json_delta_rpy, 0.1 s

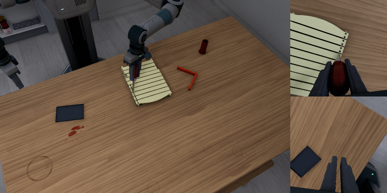R 484 -399 217, 0 0 -100, -94 -35 0, 10. L 629 136 150, 8 -11 -99, 35 -93 13, 32. Base. Camera 1363 -197 1133, -50 27 -82, 46 89 2

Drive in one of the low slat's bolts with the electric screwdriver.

{"right": {"grip": 0.08}, "left": {"position": {"x": -14.2, "y": 0.2, "z": -0.1}, "rotation": {"roll": 0.8, "pitch": 0.2, "yaw": 0.4}, "grip": 0.00}}
